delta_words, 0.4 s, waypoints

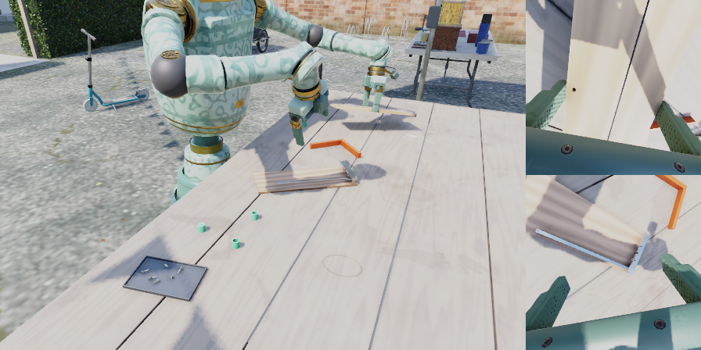R 134 375 960, 21 89 41, 59 -45 67, 110. L 421 482 1438, -11 97 -22, 8 -21 -97, 103. Base. Camera 577, 0 48 88, 100 0 0

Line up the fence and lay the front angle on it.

R right 17 up 5 away 24 tipaway 19 cw 16 tipleft 3 L left 49 up 40 near 83 tipnear 14 ccw 14 tipleft 14 close 10 B500500500
